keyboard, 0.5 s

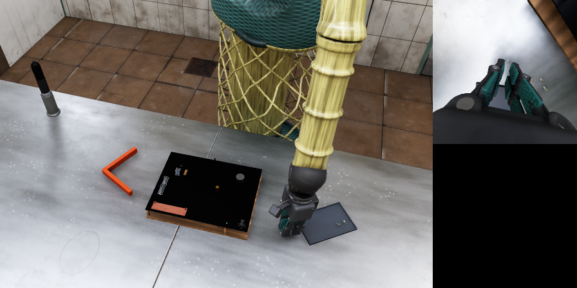R 198 976 609, -5 100 0, -22 -1 98, 13. Base. Camera 1762, 0 73 69, 100 0 0

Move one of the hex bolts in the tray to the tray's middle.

> d2 r43 z3
